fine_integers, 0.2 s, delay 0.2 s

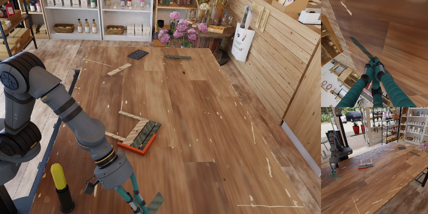R 616 -266 86, 50 -38 -78, -63 46 -63, 7. Base. Camera 589 -669 802, 11 79 -60, 99 -9 6
61597,-26621,8620,-12291,24256,-8647,687,0,0,0

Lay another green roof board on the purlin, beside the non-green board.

60600,-25263,10158,-12953,24544,-8211,574,2,13,0
